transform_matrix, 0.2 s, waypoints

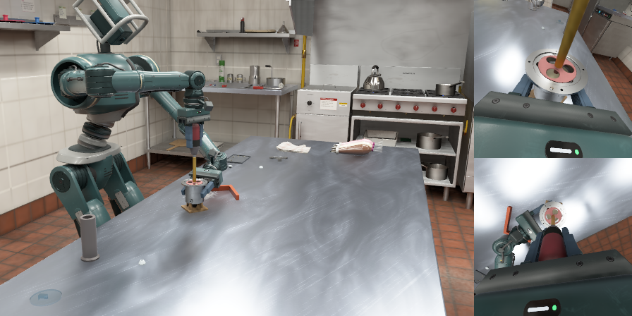R 478 -184 229, 1 -1 -100, -34 -94 1, 35. L 477 -189 60, -8 -95 -30, -100 8 1, 63. Base. Camera 1100 -1589 553, -31 92 -24, 95 32 1
right matrix: 0.939 -0.343 0.010 0.478 -0.343 -0.939 -0.009 -0.184 0.013 0.005 -1.000 0.229; gripper: 0.035
left matrix: -0.018 -0.997 -0.076 0.477 -0.301 0.077 -0.950 -0.189 0.953 0.006 -0.302 0.060; gripper: 0.063
base: 0.000 0.000 0.000

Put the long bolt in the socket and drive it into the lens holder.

right matrix: 0.939 -0.343 0.012 0.478 -0.343 -0.939 -0.011 -0.185 0.015 0.006 -1.000 0.223; gripper: 0.000
left matrix: -0.017 -0.997 -0.076 0.477 -0.300 0.077 -0.951 -0.189 0.954 0.006 -0.301 0.060; gripper: 0.053
